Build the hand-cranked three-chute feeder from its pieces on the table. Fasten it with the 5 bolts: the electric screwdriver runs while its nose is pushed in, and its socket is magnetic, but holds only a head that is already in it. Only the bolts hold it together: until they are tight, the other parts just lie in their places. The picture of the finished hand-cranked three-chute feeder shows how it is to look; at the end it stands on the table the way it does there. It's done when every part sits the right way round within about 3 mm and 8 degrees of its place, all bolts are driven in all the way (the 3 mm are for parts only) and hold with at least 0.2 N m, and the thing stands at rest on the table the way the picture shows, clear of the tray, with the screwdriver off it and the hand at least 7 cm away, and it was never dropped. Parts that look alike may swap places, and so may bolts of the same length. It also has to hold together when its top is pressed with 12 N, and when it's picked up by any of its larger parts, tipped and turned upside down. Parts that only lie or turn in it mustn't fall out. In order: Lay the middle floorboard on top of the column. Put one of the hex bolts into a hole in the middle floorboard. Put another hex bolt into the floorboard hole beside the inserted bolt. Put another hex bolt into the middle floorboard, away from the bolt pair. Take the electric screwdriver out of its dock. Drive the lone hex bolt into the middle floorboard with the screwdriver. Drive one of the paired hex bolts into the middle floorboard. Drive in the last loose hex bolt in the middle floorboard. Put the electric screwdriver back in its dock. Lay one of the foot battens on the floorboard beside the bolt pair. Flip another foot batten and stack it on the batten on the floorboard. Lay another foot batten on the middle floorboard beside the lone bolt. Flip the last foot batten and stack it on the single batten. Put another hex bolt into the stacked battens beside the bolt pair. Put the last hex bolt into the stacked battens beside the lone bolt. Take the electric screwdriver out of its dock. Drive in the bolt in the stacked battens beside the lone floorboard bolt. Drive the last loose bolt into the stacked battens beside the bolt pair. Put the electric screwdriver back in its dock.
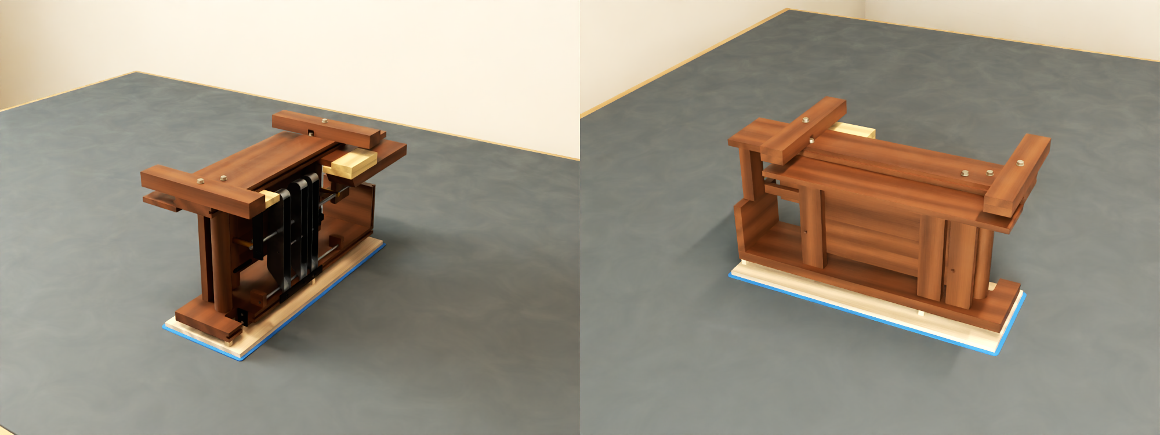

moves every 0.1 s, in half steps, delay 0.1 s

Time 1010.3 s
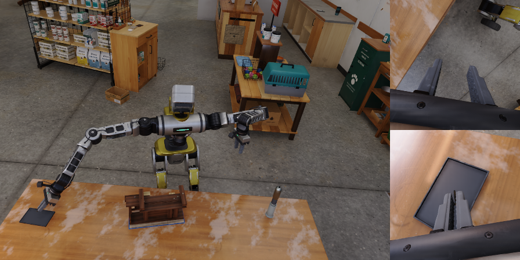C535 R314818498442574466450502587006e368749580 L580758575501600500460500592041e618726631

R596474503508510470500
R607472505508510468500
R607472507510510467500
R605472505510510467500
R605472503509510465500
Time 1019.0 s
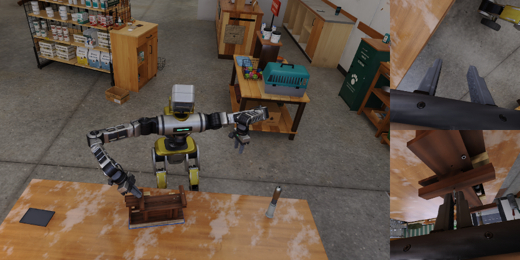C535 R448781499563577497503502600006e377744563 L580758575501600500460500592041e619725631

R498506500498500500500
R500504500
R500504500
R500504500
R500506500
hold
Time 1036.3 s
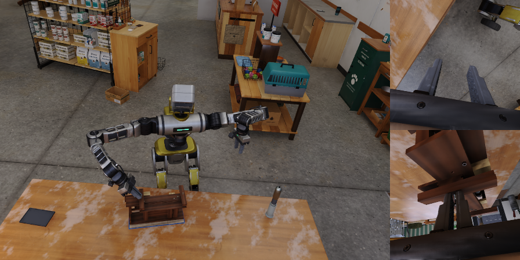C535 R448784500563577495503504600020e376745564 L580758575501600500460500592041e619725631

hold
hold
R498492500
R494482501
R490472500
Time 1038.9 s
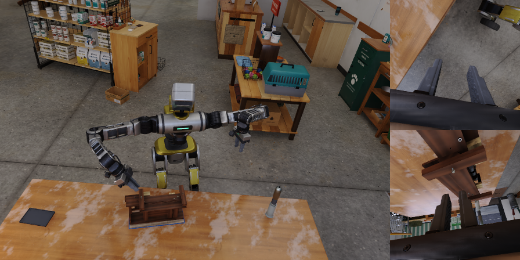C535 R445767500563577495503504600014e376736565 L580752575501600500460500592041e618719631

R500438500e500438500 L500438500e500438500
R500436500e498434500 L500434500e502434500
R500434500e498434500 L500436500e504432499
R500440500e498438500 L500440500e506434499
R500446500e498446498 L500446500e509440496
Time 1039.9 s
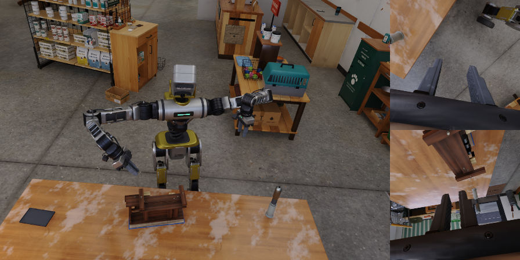C535 R445741500563577495503504600014e376710565 L580726575501600500460500592041e618695631

hold
L500496500
hold
hold
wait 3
R496500501 L497500496 B500500493
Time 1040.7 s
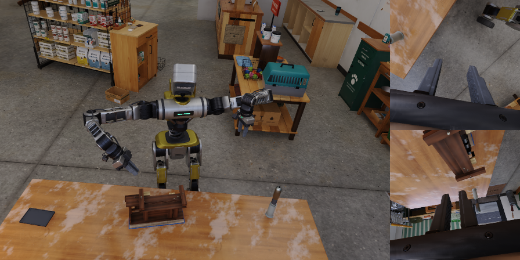C535 R445741500563578495503504600014e376711565 L580727575501600500460500592041e618695631

R485500505500504500500 L494500489500504500500 B500500481
R464500513500508498500 L485500476500508500500 B500500466
R451500520500510498500 L475498468500510500500 B500500452
R447500523500512500500 L471498467500512500500 B500500441
R454500524500512500500 L474500471500510500500 B500500434
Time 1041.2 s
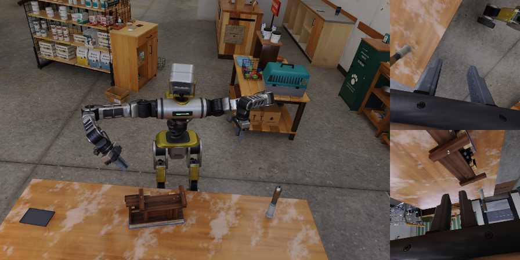C535 R423741510562577484520504598014e365714590 L569726560500600500477500597041e614690607

R464500524500508500500 L477500478500508500500 B500500429
R477500519500506500500 L483500485500506500500 B500500427
R488500511 L490500492498504500500 B500500429
R498500502 B500500434
R509498492502498500500 L507500505500498500500 B500500442
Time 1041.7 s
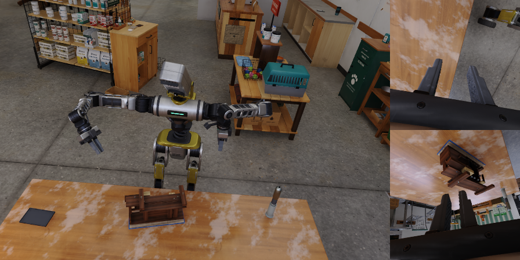C535 R390741535554577466549504587014e359715624 L544727539501600500506500600041e603687577

R517500482502494500500 L518500509500496500500 B500500453
R525500471500492500500 L527500513500492500500 B500500465
R531500461500490502500 L534500516500490500500 B500500480
R536498456500488502500 L538500519500488500500
R534500458500488500500 L538500519500488500500
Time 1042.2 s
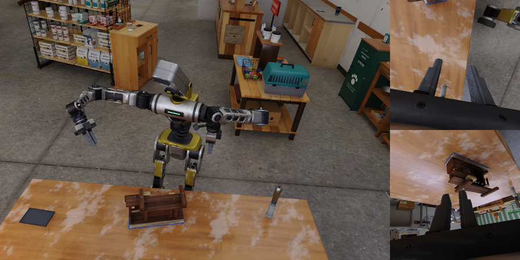C535 R381741546550577461558503582014e359713638 L534726534501600500517500598041e597691563

R526500468500492500500 L529500514500492500500
R515500483500496500500 L516500509500496500500
hold
hold
R500500500
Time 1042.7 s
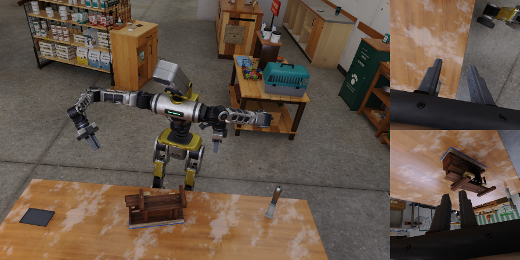C535 R387741539553577465552503585014e359712630 L541727537501600500511500599041e602696567

hold
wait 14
R500500502500498500500 L502500500
R503500505501496504500 L507500496
R505502515500488508500 L518502490
R511504533499474516500 L535508481
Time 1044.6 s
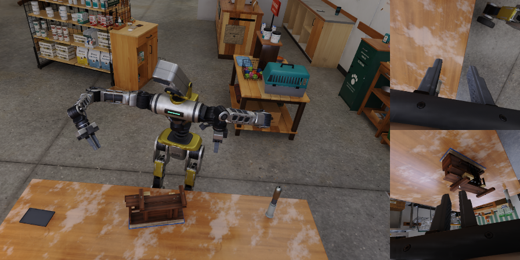C535 R387741540552578466550504586014e359712630 L542727537501600500511500599041e602696567

R513506546501464524500 L555514470
R517508556502456530500 L574518463
R519508562502452532500 L585520456
R518506560500452533500 L592520453
R515504556500454533500 L594518450
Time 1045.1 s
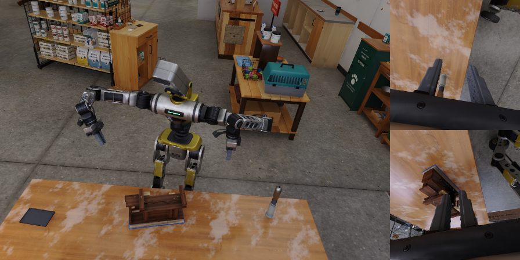C535 R391743554540590484513512598014e359711632 L560731527500600500511500599041e607706571

R514506558502452532500 L594518450e509518516
R512506561502452532500 L592518453
R512506559502452530500 L593522455
R511504557502454530500 L595528456500500498506
R512502551502458528500 L596534460
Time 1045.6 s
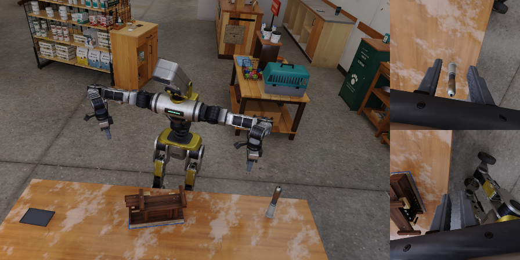C535 R395744571512599498461507592014e359710635 L588737514500600501511499599047e609712575

R510502541501466524500 L599540466498500498508
R506502527501478514500 L600540472
R503502514501488506500 L597536474498500498507
L585530479
L575530489
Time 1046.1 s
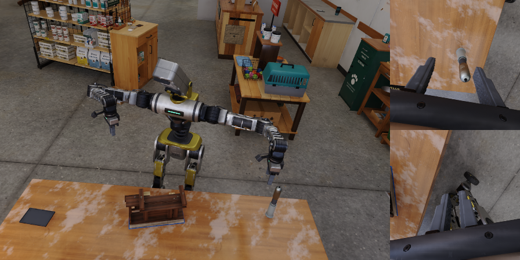C535 R397745578500600499444501583014e359710636 L611747507500600501510499599062e609713576

R500500500 L565536509
L561542530e509534525
L557544548
L549546551
L533542540e507540533
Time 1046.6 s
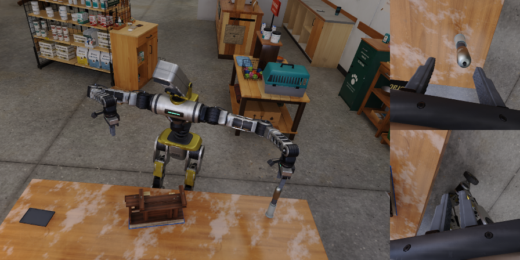C535 R397745578500600500444501583014e359711636 L629759516500600500511500599062e612721583

L519540525
L506538509
L501534504502500500500
L500518502
hold
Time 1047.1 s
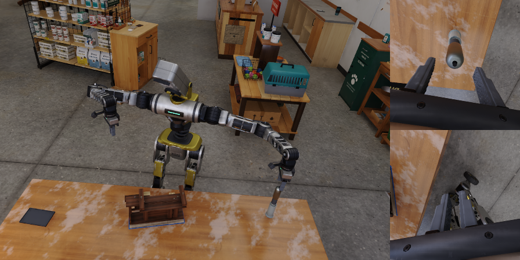C535 R397745578500600500444501583014e359711636 L632768519500600501511499599062e612726586

hold
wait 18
L500502500
L500508500
L500524500
L500546498
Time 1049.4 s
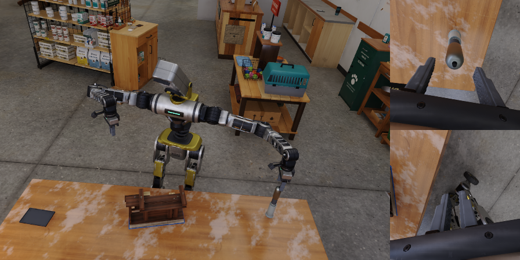C535 R397745578500600500444501583014e359711636 L632769519500600501511499599062e612726587

L500560498e502496508
L500562502
L501556504
L500544500
L500530498
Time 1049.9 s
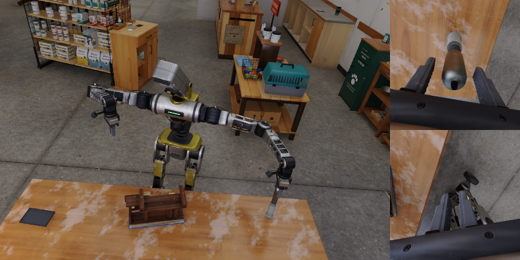C535 R397745578500600500444501583014e359711636 L632783519500600501511499599062e612726588

L500520498
L500512500
hold
hold
L500500500500500500460
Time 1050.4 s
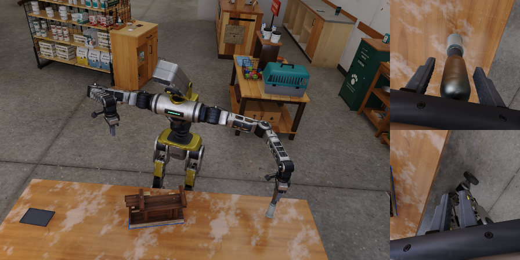C535 R397745578500600500444501583014e359711636 L632788519500600501511499599062e612725587

L500500500500500500460
L500500500500500500460
L500500500500500500490
L500500500500500500490
L500500500500500500490
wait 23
L500498500
L498494500
L498482500
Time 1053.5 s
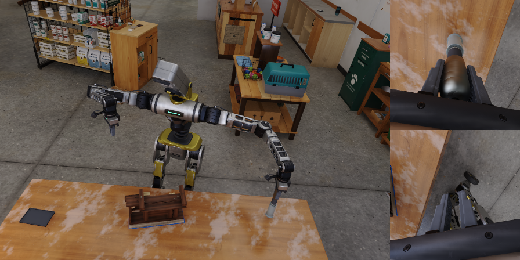C535 R397745578500600500444500583014e359711636 L632788519500600501511499599034e612726587

L498458500
L500434498
L500420498
L500414498
L500414500
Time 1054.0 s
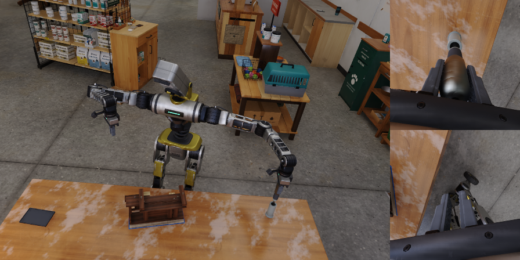C535 R397745578500600500444500583014e359711636 L632775519500600501511499599034e613725588

L498422500
L494442499
L485462497
L466472493
L443472489
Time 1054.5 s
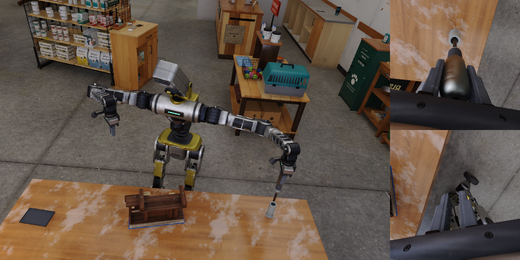C535 R397745578500600500444500583014e359711636 L630758519500600501511499599034e612722585

L422468489
L406464488
L397464486
L393466487
L392470489
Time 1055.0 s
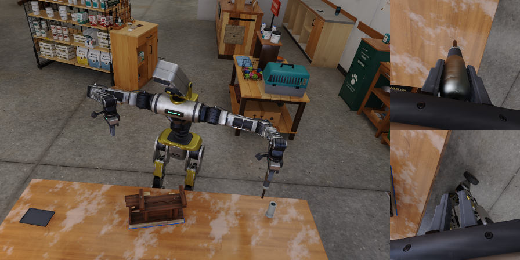C535 R397745578500600500444500583014e359711636 L609750515501600501511499599034e612720582

L391474494
L389480496
L387486494
L388486490e479462457
L389486486
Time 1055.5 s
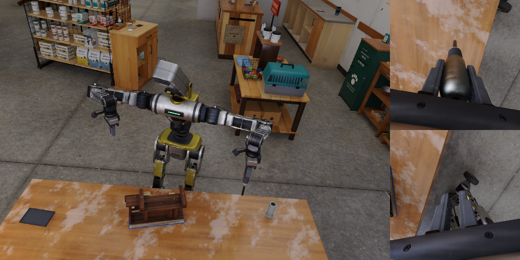C535 R397745578500600500444500583014e359710636 L576744513501600501511499599034e607711571

L391488485
L391492487e461458449
L393490487
L395488486
L394490489
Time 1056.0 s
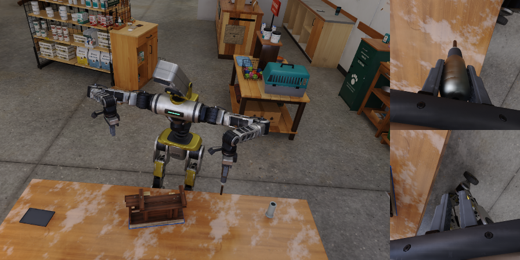C535 R397745578500600500444500583014e359711636 L550741510501600501511499599034e599702559

L392492491
L390488490e431462451
L392486489
L394486489
L394488491
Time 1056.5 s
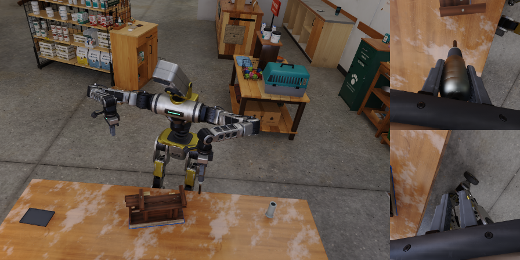C535 R397745578500600500444500583014e359711636 L518738506501600501511499599034e576691543

L392488491
L392488491e407478472
L394492491
L394494491
L394500489
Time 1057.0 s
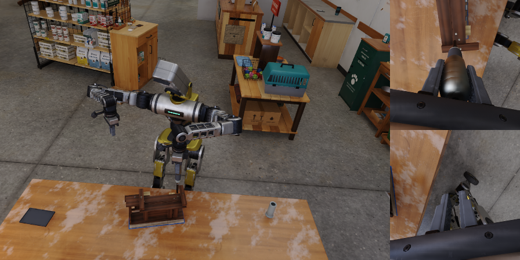C535 R397745578500600500444500583014e359710636 L489736504501600501511499599034e550687535

L393504487
L393506487
L398506488
L408504488
L424502489
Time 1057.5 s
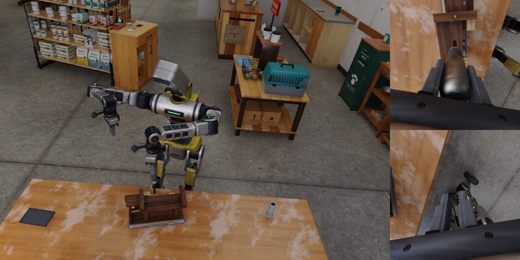C535 R397745578500600500444500583014e359710636 L460738501501600501511499599034e520691535

L452504493
L475506497
L491512496
L499512496
L502506498
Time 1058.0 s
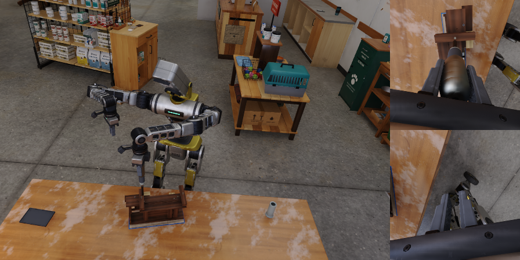C535 R397745578500600500444500583014e359710636 L450741500501600500511500599034e510694538

L502500500
hold
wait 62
L500498502
L496500503
L494502501
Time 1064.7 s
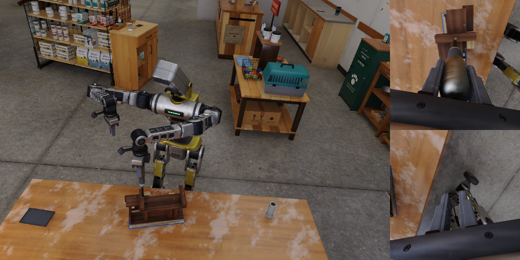C535 R397745578500600500444501583014e359710636 L450741500501600500511500599034e511694538

L492504502
L492506502
L494506501
L496502499
hold
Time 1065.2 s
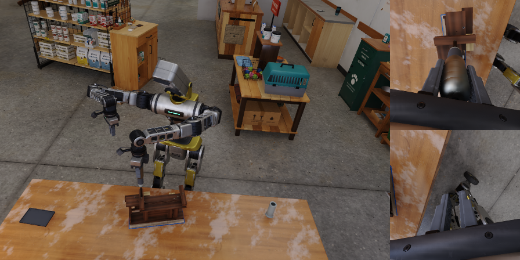C535 R397745578500600500444501583014e359710636 L448743500501600500511500599034e508696538

hold
hold
hold
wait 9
L500504502
L501514504
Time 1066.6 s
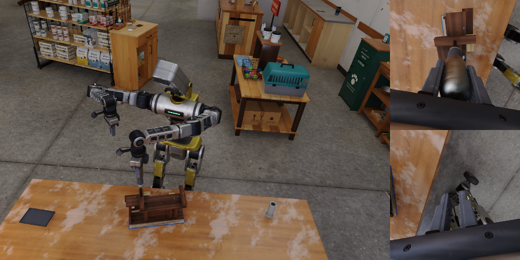C535 R397745578500600500444501583014e359710636 L448743500501600500511500599034e508696538

L501516504
L500512500
L499506496
L500500498
hold
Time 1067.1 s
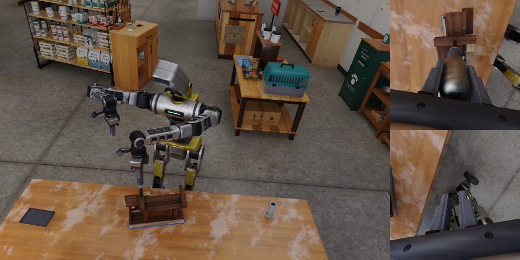C535 R397745578500600500444501583014e359710636 L448744500501600500511500599034e509696538

L500502500
hold
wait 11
L498504500
hold
L498508500
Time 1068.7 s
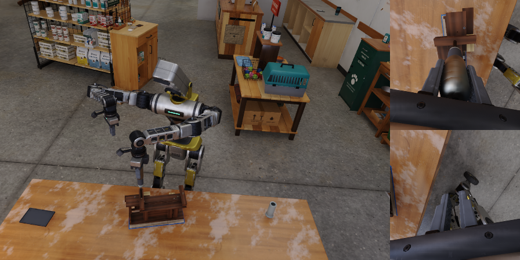C535 R397745578500600500444501583014e359710636 L448744500501600500511500599034e508696538

L500510500
L500510500
L500510500
hold
hold
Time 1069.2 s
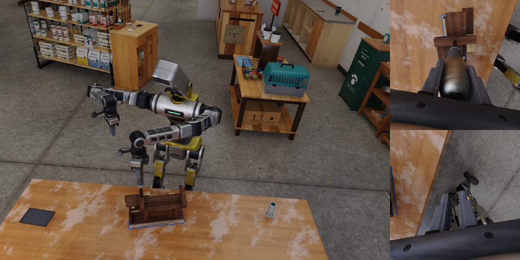C535 R397745578500600500444501583014e359710636 L449744500501600500511500599034e509696538

hold
hold
hold
hold
L500510500
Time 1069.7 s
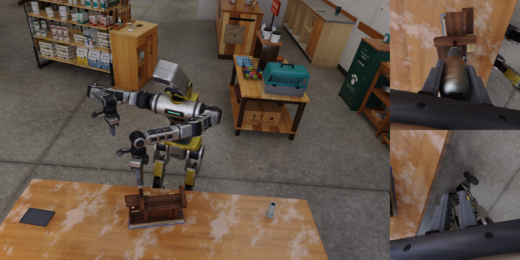C535 R397745578500600500444501583014e359710636 L449744500501600500511500599034e509696538

hold
hold
hold
hold
hold
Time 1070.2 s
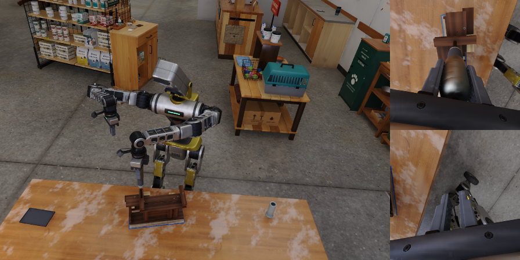C535 R397745578500600500444501583014e359710636 L449745500501600500511500599034e509696538

L498510500
hold
hold
hold
hold
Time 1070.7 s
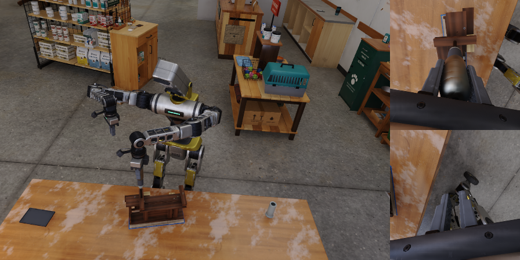C535 R397745578500600500444501583014e359710636 L448745500501600500511500599034e509696538

L498510500
hold
L498510502
hold
L500510500
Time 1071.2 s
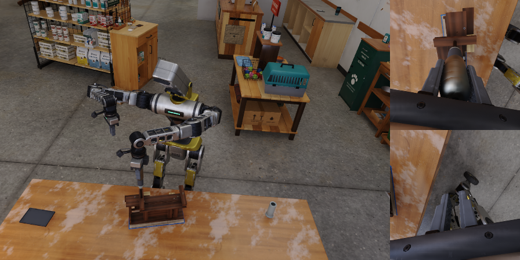C535 R397745578500600500444501583014e359710636 L448745500501600500511500599034e509697538

hold
hold
L498510500
hold
hold
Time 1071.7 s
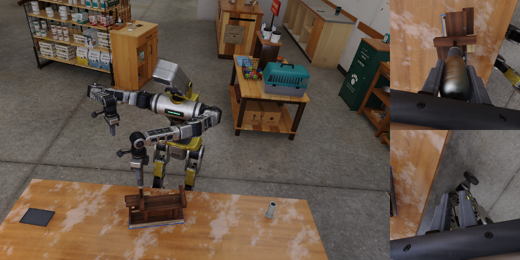C535 R397745578500600500444501583014e359710636 L448745500501600500511500599034e509697537

L498510500
hold
hold
L498510500
hold
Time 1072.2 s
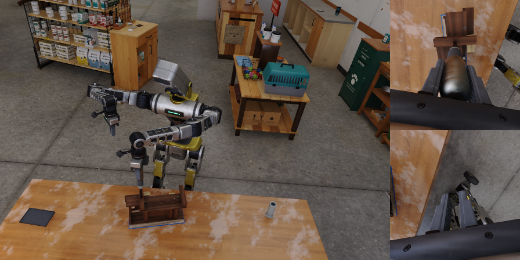C535 R397745578500600500444501583014e359710636 L448746500501600500511500599034e509697538

L498512500
hold
hold
L500510500
hold
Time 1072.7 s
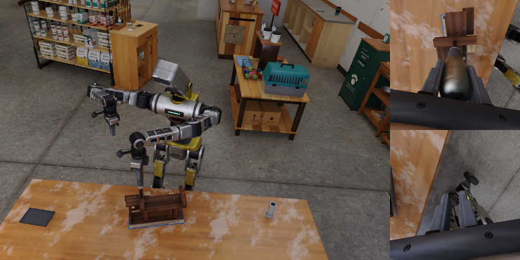C535 R397745578500600500444501583014e359710636 L448746500501600500511500599034e509697537

hold
L500510500
hold
L498510500
hold
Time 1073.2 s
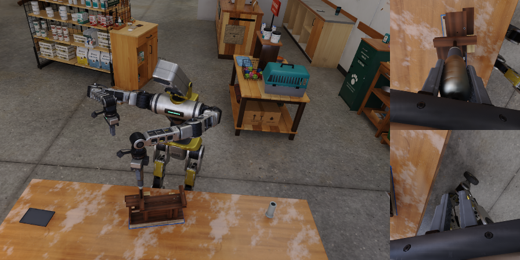C535 R397745578500600500444501583014e359710636 L449746500501600500511500599034e509697537

hold
hold
L498512502
hold
hold
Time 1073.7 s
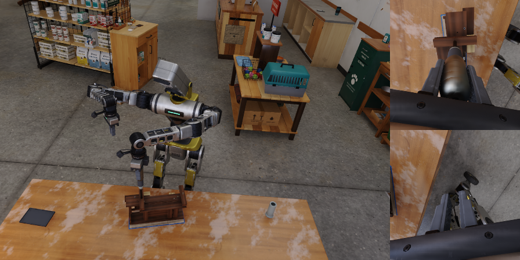C535 R397745578500600500444501583014e359710636 L448746500501600500510500599034e509697537

hold
hold
hold
L498512500
hold
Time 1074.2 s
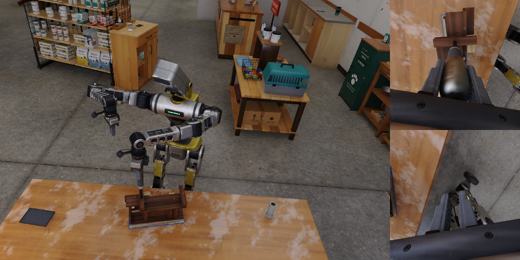C535 R397745578500600500444501583014e359710636 L448746500501600499511500599034e509697537

hold
hold
hold
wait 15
L498508500
L498504500
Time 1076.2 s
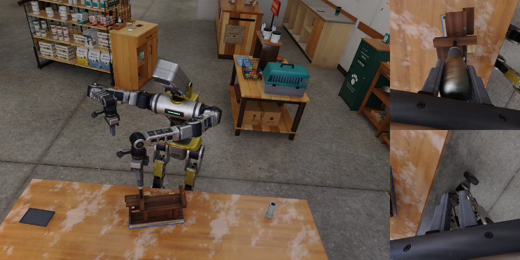C535 R397745578500600500444501583014e359710636 L448746500501600500511500599034e509697537

L498490500
L500478500
L515472503
L536468507
R500500502500500502500 L567480511e586466481
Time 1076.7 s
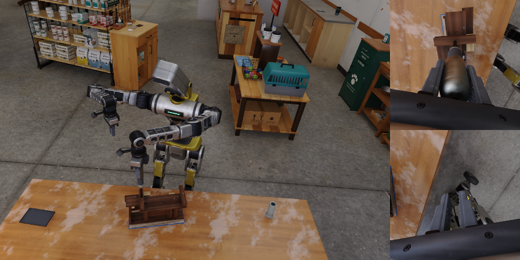C535 R397745578501600500444501583014e359710636 L450742500501600500511500599034e513694537

R500500500 L593490514
L606496517
L604494520
L604492520
L606490517
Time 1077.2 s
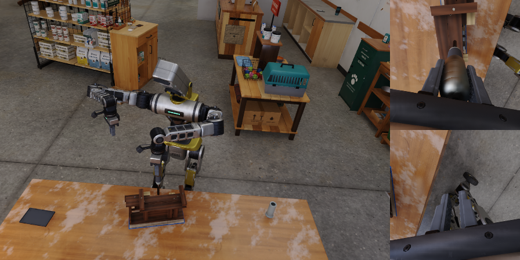C535 R397745578500600500444500583014e359710636 L473740504500600500511500599034e538689533

L608490517500500502500e606494521
L606492519
L585496517
L556502513
L528510507
